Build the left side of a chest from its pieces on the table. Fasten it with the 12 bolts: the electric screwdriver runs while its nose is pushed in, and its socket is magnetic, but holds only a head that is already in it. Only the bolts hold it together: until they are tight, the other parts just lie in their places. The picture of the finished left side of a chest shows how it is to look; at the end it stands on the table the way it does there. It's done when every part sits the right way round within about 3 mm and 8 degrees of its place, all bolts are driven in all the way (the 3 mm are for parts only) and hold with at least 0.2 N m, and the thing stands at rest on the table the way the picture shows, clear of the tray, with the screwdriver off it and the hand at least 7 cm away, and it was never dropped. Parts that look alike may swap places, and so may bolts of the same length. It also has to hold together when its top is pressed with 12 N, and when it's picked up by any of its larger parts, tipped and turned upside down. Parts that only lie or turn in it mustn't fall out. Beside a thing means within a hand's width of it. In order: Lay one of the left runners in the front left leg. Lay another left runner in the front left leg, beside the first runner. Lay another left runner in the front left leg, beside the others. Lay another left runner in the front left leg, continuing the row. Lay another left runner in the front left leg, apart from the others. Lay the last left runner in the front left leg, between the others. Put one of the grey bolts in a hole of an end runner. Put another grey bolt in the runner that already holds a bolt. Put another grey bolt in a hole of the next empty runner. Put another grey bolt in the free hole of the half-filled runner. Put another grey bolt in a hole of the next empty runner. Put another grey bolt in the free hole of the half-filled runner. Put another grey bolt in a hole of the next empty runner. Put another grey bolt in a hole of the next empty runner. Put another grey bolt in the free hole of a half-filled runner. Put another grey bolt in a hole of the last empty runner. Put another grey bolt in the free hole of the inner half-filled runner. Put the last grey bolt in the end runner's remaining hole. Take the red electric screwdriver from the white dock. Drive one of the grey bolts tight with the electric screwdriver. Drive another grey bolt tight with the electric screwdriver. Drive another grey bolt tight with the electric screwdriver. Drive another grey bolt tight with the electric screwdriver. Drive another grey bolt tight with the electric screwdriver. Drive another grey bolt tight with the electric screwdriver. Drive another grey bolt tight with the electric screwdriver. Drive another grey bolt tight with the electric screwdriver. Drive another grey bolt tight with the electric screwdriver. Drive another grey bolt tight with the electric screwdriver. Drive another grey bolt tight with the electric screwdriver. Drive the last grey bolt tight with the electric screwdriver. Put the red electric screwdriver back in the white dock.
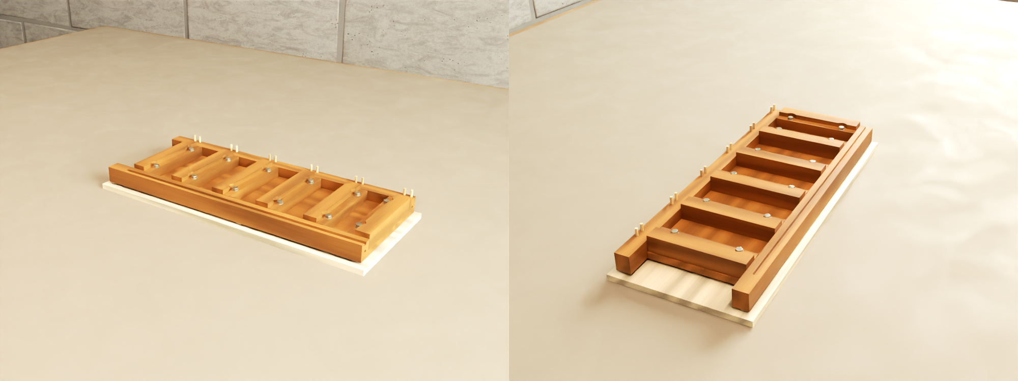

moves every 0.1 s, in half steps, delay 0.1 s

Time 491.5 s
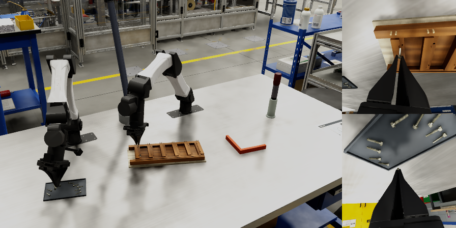C528 R404712494490589455596498474002 L476708559502599484599496487006

L506506497
L506508497
L504508497
L503508499
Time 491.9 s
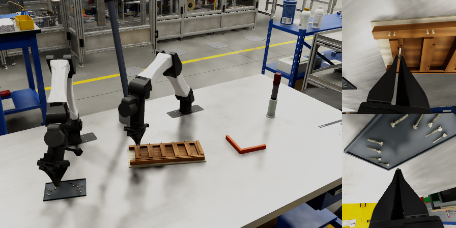C528 R404712494490589455596498474002 L477709559502599484599496487006

L503508502
L500504504
L502504505500500500500
L502504508
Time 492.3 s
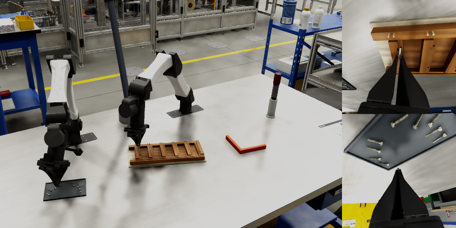C528 R404712494490589455596498474002 L476709559502599484599496487006

L501504510
L500504512
L499504513
L498504515
